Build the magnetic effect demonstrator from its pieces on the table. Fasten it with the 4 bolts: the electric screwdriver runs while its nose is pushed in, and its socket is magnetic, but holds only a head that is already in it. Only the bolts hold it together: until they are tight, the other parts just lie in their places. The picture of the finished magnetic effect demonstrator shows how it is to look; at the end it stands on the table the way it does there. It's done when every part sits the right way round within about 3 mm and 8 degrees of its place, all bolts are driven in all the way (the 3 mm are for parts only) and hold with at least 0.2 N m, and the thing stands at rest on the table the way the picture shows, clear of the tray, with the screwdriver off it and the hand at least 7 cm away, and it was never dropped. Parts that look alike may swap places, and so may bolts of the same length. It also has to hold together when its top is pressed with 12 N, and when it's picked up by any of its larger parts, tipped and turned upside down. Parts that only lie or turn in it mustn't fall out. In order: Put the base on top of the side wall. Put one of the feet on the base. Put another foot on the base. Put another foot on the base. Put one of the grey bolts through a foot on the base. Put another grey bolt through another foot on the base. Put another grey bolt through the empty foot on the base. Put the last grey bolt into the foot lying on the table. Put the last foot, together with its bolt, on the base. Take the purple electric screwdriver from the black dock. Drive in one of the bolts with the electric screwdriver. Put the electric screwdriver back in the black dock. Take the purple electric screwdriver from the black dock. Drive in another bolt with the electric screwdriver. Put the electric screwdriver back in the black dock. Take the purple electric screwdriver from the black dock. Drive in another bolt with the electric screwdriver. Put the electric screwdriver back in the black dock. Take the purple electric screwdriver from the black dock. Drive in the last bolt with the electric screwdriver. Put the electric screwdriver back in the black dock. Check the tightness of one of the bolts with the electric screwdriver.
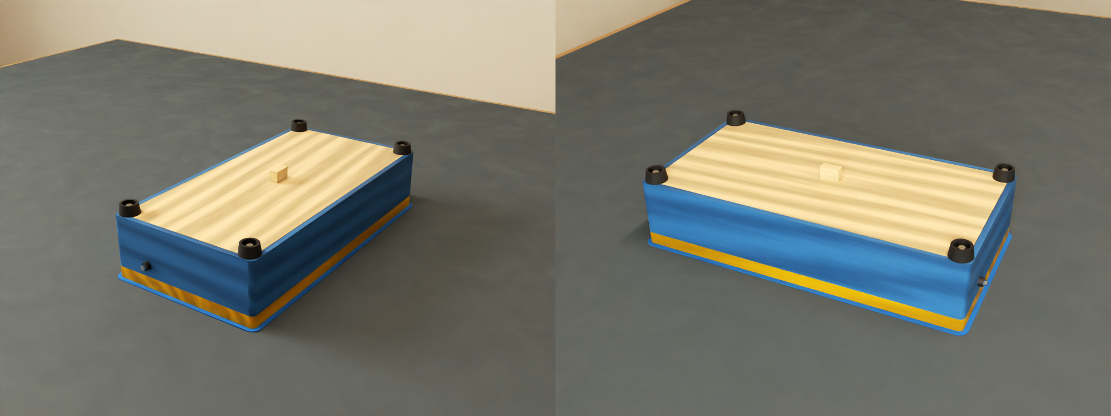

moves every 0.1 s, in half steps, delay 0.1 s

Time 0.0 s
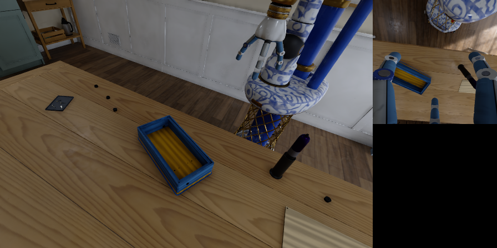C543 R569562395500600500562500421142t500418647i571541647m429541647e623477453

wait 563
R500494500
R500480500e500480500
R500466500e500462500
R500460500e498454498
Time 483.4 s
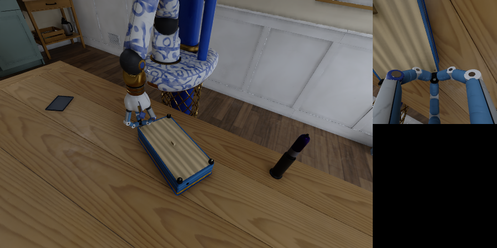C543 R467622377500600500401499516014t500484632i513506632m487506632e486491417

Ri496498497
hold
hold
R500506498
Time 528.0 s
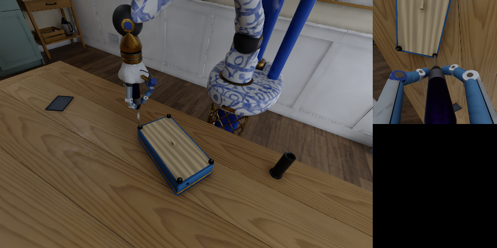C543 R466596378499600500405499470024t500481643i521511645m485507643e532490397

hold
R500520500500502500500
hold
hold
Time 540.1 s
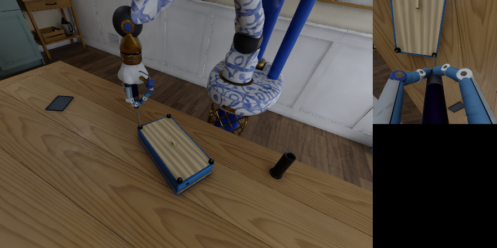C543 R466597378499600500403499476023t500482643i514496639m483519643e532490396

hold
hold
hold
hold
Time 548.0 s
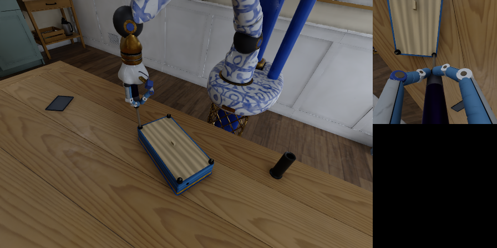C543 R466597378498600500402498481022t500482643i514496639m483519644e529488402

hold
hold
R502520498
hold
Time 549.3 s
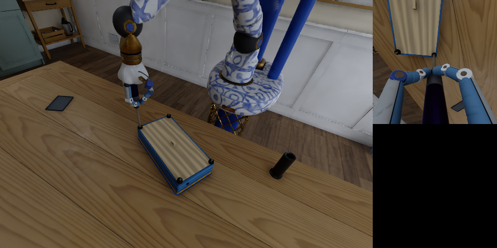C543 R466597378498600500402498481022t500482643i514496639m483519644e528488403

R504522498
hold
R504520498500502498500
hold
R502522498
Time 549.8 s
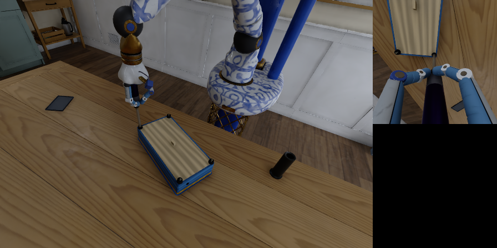C543 R466597378498600500402498482022t500482643i514496639m484519644e529488403

hold
hold
hold
R504520498
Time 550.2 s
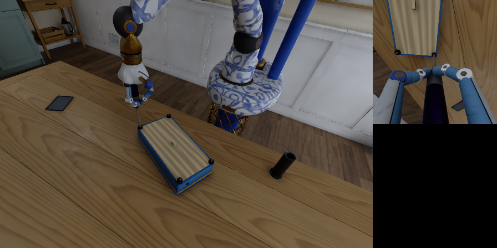C543 R466597378498600500402498482022t500482643i514496639m484519644e528488403

hold
R502522498
R502522498498502496500
hold
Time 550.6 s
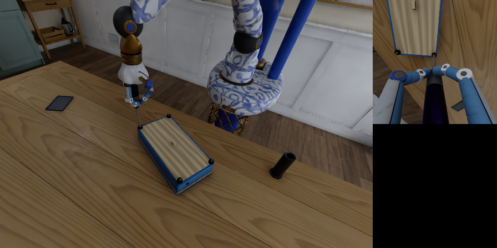C543 R466597378498600500402498483022t500482643i514496639m484519644e528488403

hold
R504520498
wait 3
R504522498
hold
hold
R502520498500502498500
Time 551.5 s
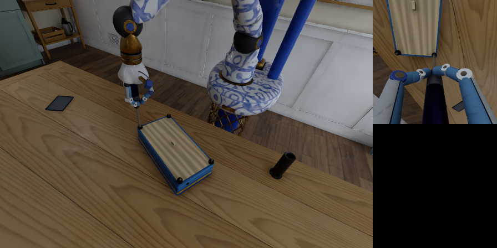C543 R466597378498600500401498483022t500482643i514496639m484519644e528488403

hold
R504522498
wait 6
Re486508503
hold
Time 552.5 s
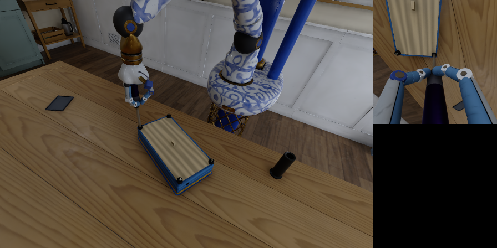C543 R466597378498600500401498484022t500482643i514496639m484519644e528488404

hold
hold
R502520498
R502512498
R502502498
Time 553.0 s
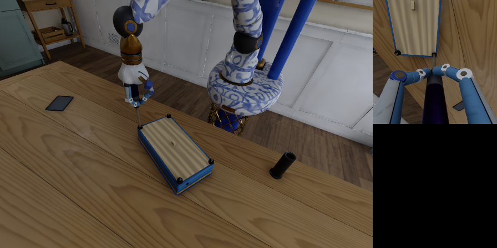C543 R466597378498600500401498484022t500482643i514496639m484519644e528488404

R502494498
R502488498
R502480498m521478486
R502470498i483502492
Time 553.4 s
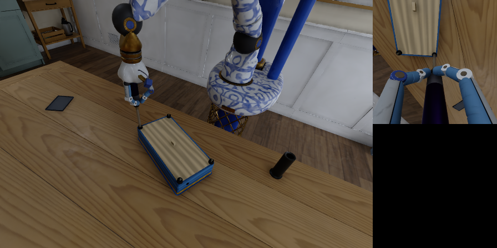C543 R466595377499600500401499484023t500483643i514496640m483519644e529487405

R508468499
R514476497
R533482491
R554488485500498498500
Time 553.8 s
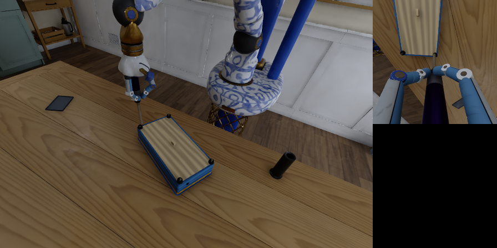C543 R470589376499600500401499484023t500483643i514496640m483519644e533484406

R576490480502496500500
R593490477
R601492476502498500500t500512494
R599494476502496498500i483501492m522478485
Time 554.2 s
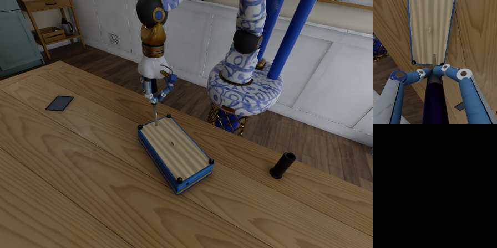C543 R488587372498600501402498482023t500483643i514496640m483519644e544478409

R599494474502496498500
R602490470502496500500
R602488470502496500500
R602488470
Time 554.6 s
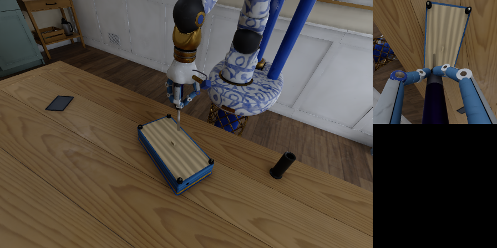C543 R509586365498600502402498479023t500482643i514496640m484519644e554474413

R601490472502498498500
R601490474502496498500
R601490474502496498500
R601490474502496498500
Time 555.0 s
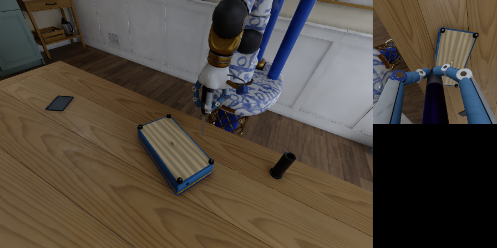C543 R531584360498600503403498477022t500482643i514496640m484519644e561472416

R603490474
R603488474502496500500m522479485
R601488474
R603490473502496498500i484501492
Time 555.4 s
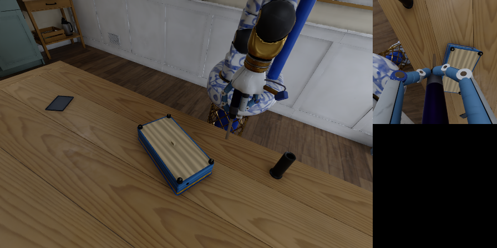C543 R553582354497600505403498474022t500482643i514496640m484520644e566472416

R601494474
R599494472502498498500
R601492474502496500500
R601490474m521478485
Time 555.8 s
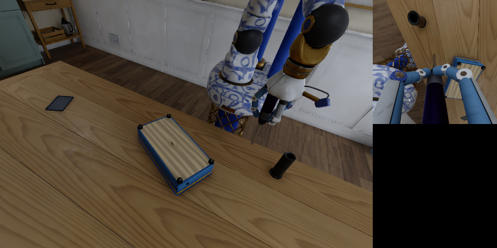C543 R574581348496600506404498472022t500482643i514496640m484520644e571473412

R603492476500496500500
R599494476502496498500
R589496477
R572498481502498500500
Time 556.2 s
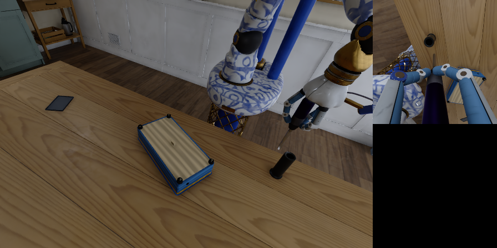C543 R595579343496600508405499470022t500482643i514496640m484520644e576476405

R552498487
R535498492
R519498496500500498500
hold
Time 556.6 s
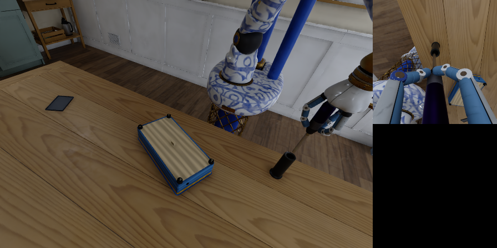C543 R603579340496600508405498469022t500482643i514496640m484520644e579478402

hold
R498498500
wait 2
R500498500
hold
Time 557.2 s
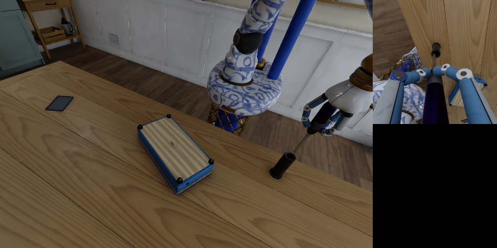C543 R603580340496600508405499469022t500482643i514496640m484520644e579478402

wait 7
R500504500500500504500
R502514500499500508500
R504528500499500510500m521477485
R504540500i484500492
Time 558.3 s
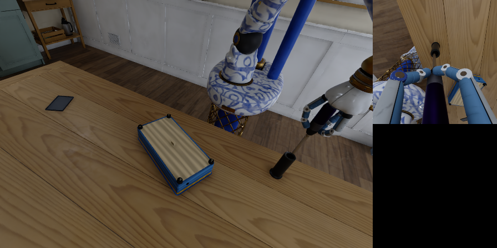C543 R603582340492599508405495469022t500482643i514496640m484520644e581479400

R502550500500500504500
R500558498
R500566498i484501492
R500570498
